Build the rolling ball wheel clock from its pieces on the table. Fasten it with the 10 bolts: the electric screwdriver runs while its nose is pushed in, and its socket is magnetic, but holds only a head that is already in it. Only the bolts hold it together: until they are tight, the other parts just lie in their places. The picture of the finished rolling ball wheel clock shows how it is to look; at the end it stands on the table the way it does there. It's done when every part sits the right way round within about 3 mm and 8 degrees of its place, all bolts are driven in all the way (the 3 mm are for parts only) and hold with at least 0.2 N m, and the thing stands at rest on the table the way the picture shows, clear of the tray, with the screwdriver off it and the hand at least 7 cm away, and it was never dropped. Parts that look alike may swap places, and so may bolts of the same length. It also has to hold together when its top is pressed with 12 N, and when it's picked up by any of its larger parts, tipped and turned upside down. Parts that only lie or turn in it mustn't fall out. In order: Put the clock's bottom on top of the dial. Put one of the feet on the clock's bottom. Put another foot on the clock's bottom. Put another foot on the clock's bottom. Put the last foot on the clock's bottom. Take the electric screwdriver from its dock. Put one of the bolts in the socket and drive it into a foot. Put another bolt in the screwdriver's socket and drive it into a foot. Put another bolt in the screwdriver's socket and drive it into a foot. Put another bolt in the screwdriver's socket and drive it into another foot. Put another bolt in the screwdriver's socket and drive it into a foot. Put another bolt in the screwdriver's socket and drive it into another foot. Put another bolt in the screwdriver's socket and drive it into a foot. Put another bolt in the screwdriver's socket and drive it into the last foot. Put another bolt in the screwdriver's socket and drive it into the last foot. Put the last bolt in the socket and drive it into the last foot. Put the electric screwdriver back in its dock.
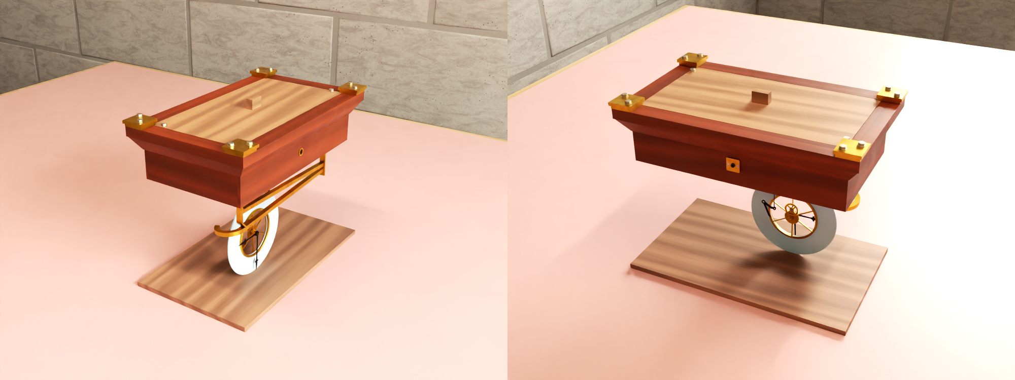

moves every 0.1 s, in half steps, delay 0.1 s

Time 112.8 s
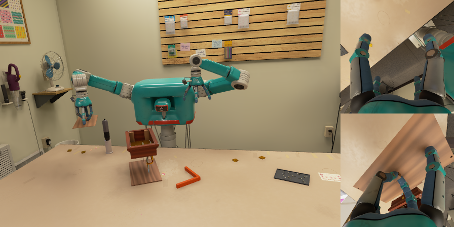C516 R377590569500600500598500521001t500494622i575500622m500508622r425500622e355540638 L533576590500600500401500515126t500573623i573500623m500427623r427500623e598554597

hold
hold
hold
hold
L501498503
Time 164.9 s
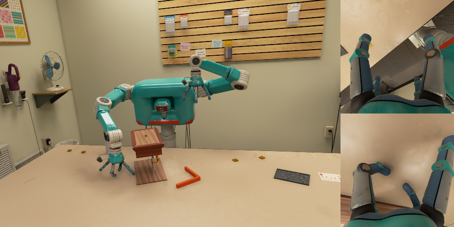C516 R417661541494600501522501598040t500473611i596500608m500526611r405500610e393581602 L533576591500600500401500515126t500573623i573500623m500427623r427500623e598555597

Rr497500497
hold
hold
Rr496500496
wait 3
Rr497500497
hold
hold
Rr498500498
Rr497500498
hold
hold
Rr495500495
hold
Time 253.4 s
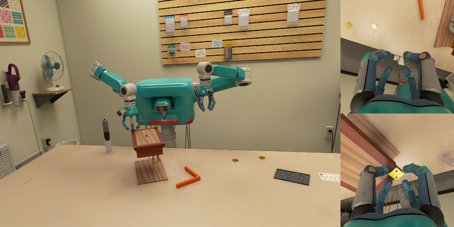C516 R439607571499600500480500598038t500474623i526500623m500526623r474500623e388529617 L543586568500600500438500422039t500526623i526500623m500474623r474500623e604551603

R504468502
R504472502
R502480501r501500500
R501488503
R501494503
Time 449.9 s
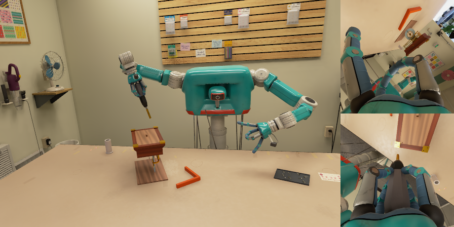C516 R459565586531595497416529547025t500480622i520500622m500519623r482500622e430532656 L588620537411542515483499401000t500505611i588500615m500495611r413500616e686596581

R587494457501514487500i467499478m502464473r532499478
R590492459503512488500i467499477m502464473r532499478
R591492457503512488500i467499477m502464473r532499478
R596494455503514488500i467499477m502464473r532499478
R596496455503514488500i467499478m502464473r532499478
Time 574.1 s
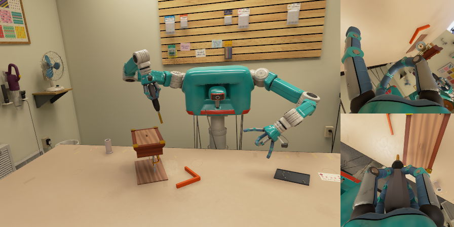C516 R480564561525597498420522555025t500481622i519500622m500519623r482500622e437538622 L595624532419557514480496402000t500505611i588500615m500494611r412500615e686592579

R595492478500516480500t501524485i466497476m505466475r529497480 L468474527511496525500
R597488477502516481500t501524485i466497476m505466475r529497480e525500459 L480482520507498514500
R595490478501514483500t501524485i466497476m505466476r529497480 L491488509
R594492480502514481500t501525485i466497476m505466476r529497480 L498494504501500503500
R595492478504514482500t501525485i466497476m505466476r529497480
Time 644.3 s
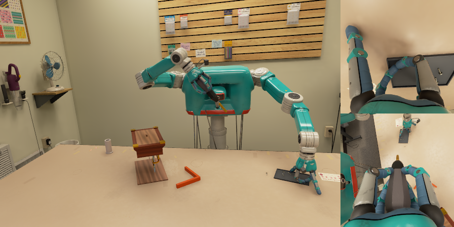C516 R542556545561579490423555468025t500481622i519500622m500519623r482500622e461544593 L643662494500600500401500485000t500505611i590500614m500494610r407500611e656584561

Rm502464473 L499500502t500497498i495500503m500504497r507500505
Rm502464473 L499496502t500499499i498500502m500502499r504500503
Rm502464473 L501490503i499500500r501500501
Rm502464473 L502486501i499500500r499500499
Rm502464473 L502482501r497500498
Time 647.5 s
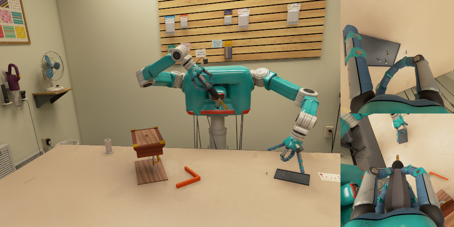C516 R544553545561578490421562503025t500481622i519500622m500519623r482500622e462541593 L621639511457590509427471438000t500506610i591500613m500494610r410500614e680582569

R510518502538550493500m502464473e496492505 L434458556532462536500
R511518500538550493500m502464473 L436460557532464536500
R509518500538550493500m502464473 L437460558535466535500
R509522500536550492500m502464473 L438458556539468535500
R511522500534546493500m502464473 L439460554542470534500
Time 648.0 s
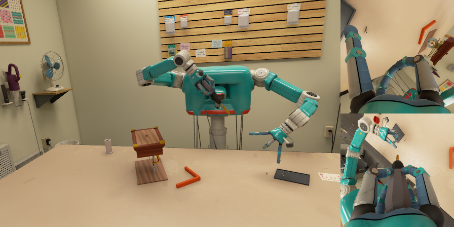C516 R547560544562578490441555559025t500481622i519500622m500519623r482500622e461541594 L602627526426566514463478410000t500506610i591500613m500494610r410500614e686588576

R515528500528536495500m502464473 L442464551539476530500
R523534502521526496500m502464473 L452468544534480526500
R531540499512516497500m502464473 L464476532524486519500
R537544495505508498500m502464473 L474484524516490514500
R538542493m502464473 L487490514509496509500
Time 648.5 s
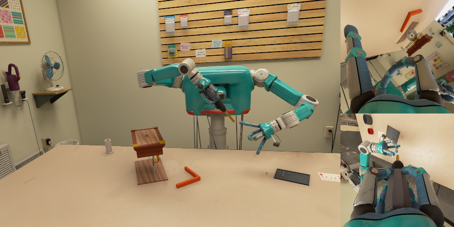C516 R554571543562578490458544580025t500481622i519500622m500519623r482500622e464544591 L590620536411544515482498402000t500506610i591500613m500494610r410500614e687595581

R536538494m502464473 L498494505
R525528498m502464473 L500496500500500500500
R517518501m502464473 L499496502
R508506501m502464473
Rm502464473
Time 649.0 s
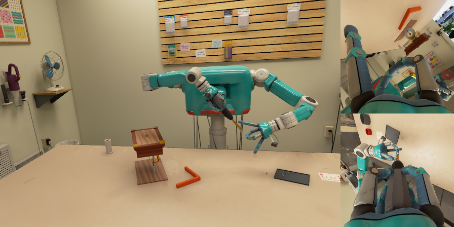C516 R560580542562578490458544580025t500481622i519500622m500519623r482500622e468548588 L589619537411542516483500402000t500506610i591500613m500494610r410500614e687595581

Rm502464473
Rm502464473
Rm502464473
Ri468501478m502464473
Ri468501478m502464473
Ri468501478m502464473
Ri468501478m502464473
Ri468501478m502464473
Ri468501478m502464473
Ri468501478m502464473
Ri468501478m502464473
Ri468501478m502464473
Ri468501478m502464473
R504498502i468501478m502464473
R511508500i468501478m502464473
R517518501i468501478m502464473
R518522499i468501478m502464473
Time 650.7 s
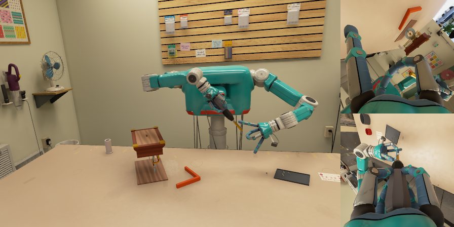C516 R562582542562578490458544579025t500481622i519500622m500519623r482500622e470549587 L589620537411542516483500402000t500506610i591500613m500494610r410500614e687595581

R519518497i468501478m502464473
R513512499i468501478m502464473
R508508501i468501478m502464473 L502494501
R505502502i468501478m502464473
R505500502i468501478m502464473 L501496503t500499500
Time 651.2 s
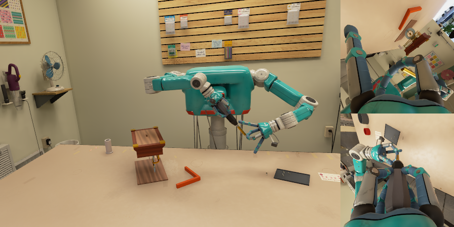C516 R565587541562578490458544580025t500481622i519500622m500519623r482500622e472552586 L589619537411542516483500402000t500506610i591500613m500494610r410500614e687595581

Ri468501478m502464473
Ri468501478m502464473
R499496502i468501478m502464473
Ri468501478m502464473
R503498503i468501478m502464473
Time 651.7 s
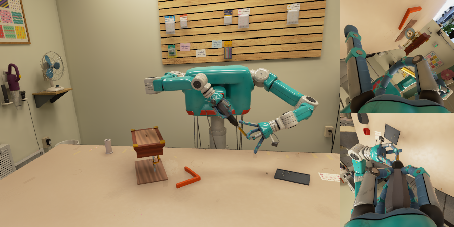C516 R566587541562578490458544580025t500481622i519500622m500519623r482500622e472552586 L589619537411542516483500402000t500506611i591500613m500494610r410500614e687595581

Ri468501478m502464473r530501480
Ri468501478m502464473r530501480 Lt500498499
R501498503i468501478m502464473
Ri468501478m502464473
R503498503i468501478m502464473
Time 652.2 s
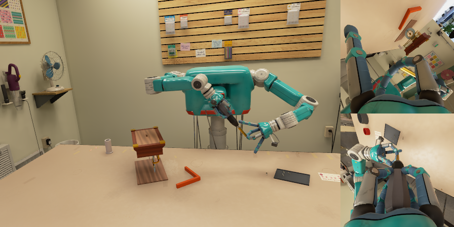C516 R566588541562578490458544580025t500481622i519500622m500519623r482500622e473552586 L589619537411542516483500402000t500505611i591500613m500494611r410500614e687595581

R503498503i468501478m502464473
R503500503493490501500i468501478m502464473
R501498503473464506500i468501478m502464473
R502496501462450507500i468501478m502464473
R502498501472464505500i468501478m502464473
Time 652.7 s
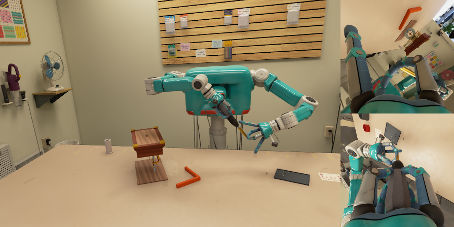C516 R566588541561578490444552565025t500481622i519500622m500519623r482500622e473553586 L589620537411542516483500402000t500505611i591500613m500494611r410500614e687595581

R502500501479472504500i468501478m502464473
R501496503467456505500i468501478m502464473
R499494502462450507500i468501478m502464473
R500496500472464505500i468501478m502464473r530501479
R502498501477472503500t500524485i468501478m502464473r531501479
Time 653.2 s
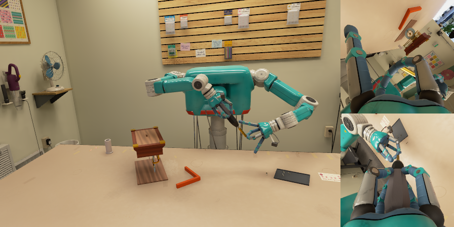C516 R566588541561579491424561522025t500481622i519500622m500519623r482500622e474555585 L589619537411542516483500402000t500505611i591500613m500494611r410500614e687595581

R500496500467458505500i468501478m502464473
R499494502462450507500i468501478m502464473r530501480
R501496503472464505500i468501478m502464473
R503500503483478503500i468501478m502464473
R503498503486482502500i468501478m502464473
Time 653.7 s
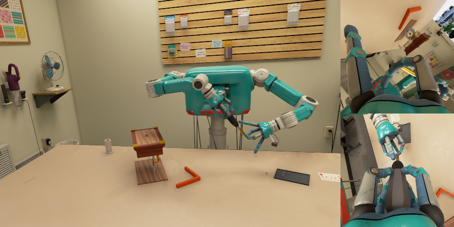C516 R566589541561579491421558480025t500481622i519500622m500519623r482500622e474557585 L589619537411542516483500402000t500505611i591500613m500494611r410500614e687595581

R501496503488484503500i468501478m502464473
R498494504493490501500i468501478m502464473 Lm500502499
R497490503i468501478m502464473
R494486504i468501478m502464473r530501479 L499498502
R492482503i468501478m502464473r531501479
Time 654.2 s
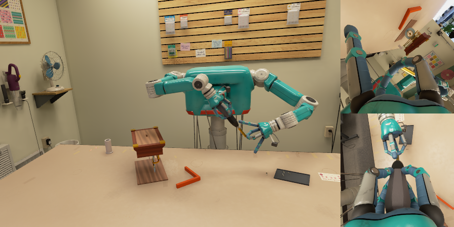C516 R566588541560579492423555468025t500481622i519500622m500519623r482500622e474557585 L589619537411542516483500402000t500504611i591500613m500495610r410500614e687595581

R489480504i468501478m502464473
R489478506i468501478m502464473r530501480
R489480506i468501478m502464473r530501480
R491484505i468501478m502464473r530501479
Ri468501478m502464473r530501479
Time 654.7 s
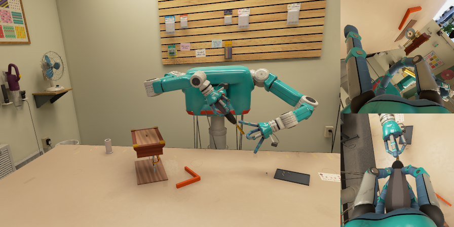C516 R563584542560579491423555468025t500481622i519500622m500519623r482500622e472555586 L589619537411542516483500402000t500504611i591500613m500495610r410500614e687595581

R498494504i468501478m502464473r530501480
Ri468501478m502464473r530501480
Ri468501478m502464473r530501480
Ri468501478m502464473r530501479
Ri468501478m502464473r530501479
Ri468501478m502464473r530501480
Ri468501478m502464473r530501480
Ri468501478m502464473r530501480
Ri468501478m502464473r530501480
Ri468501478m502464473r530501480
Ri468501478m502464473r530501480
Ri468501478m502464473r530501480
Ri468501478m502464473r530501480
Ri468501478m501464473r530501480
Ri468501478m501464473r530501480
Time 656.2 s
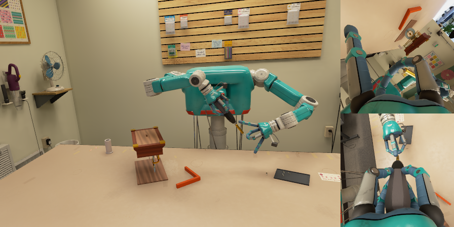C516 R563584542560579491423555468025t500481622i519500622m500519623r482500622e472555586 L589620537411542516483500402000t500504611i591500613m500495610r410500614e687595581

R499494502i468501478m501464473r530501480
R495486502i468501478m501464473r530501480 L506496501
R485476504i468501478m501464473r530501480 L513498499498500499500
R473466506i468501478m501464473r530501480 L526500496497502497500
R463456505499502502500i468501478m501464473r530501480 L536504492494504493500
R448450503502504505500i468501478m501464473r530501480 L547508488485508485500t500501500i502500498m500499500r497500498
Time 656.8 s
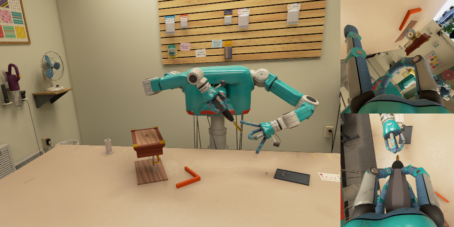C516 R558579542560579491423555468025t500481622i519500622m500519623r482500622e468551588 L593620536412544516482499402000t500504611i591500613m500495610r410500614e689594582

R436450500508508508500i468501478m501464473r530501480 L556514483476512476500t500505500i504500497m500496501r497500497
R425456491510512511500i468501478m501464473r530501480 L558520478466518468500t500506500i505500496m500494501r495500495
R422464483512514516500i468501478m501464473r530501480 L557526475462524462500
R420470478513518519500i468501478m501464473r530501480 L560528474463530455500r496500497
R416472476513520519500i468501478m501464473r530501480 L563530475464532453500
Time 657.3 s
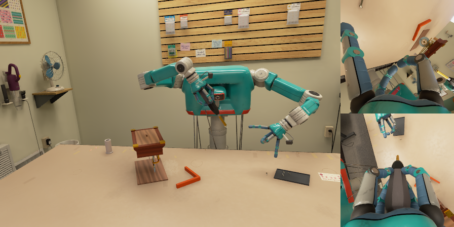C516 R539569539550586493414548481025t500481622i519500622m500519623r482500622e463543592 L609627530431571513462480410007t500510611i596500609m500490611r405500609e691584579

R412472481513520521500i468501478m501464473r530501480 L562532477466534454500
R413472484513520521500i468501478m501464473r530501480 L560534478470536454500
R414478482511520520500i468501478m501464473r530501480 L559532476473538451500
R415486480511520520500i468501478m501464473r530501480 L556532477477538453500
R412490481510522522500i468501478m501464473r530501480 L551536479482536457500
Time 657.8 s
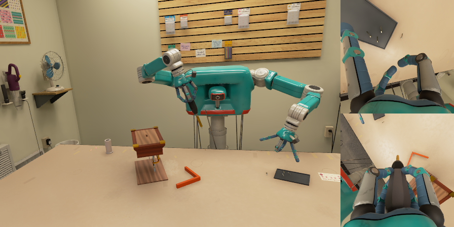C516 R514563533531595496405531504025t500481622i519500622m500519623r482500622e463535594 L627637523473596506425483435008t500511611i596500609m500489611r403500608e688577573

R411492483507522523500i468501478m501464473r530501480 L545540483488530464500
R414494482506522522500i468501478m501464473r530501480 L532540488492522474500
R415496480506522520500i468501478m501464473r530501480 L518536493494514484500
R421500480506520520500i468501478m501464473r530501480 L508528497
R428506484505518519500i468501478m501464473r530501480 L502518501
